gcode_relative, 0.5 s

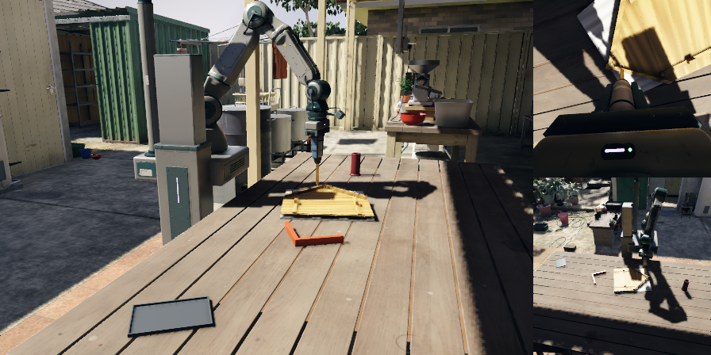R 47 -429 153, 1 -1 -100, -97 25 -1, 32. Base. Camera -1405 -669 451, 93 28 -25, 28 -96 -1

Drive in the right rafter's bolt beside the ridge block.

G91 G1 X0.0 Y-0.1 Z-1.8 A0.0 B0.0 C0.0 S22.2
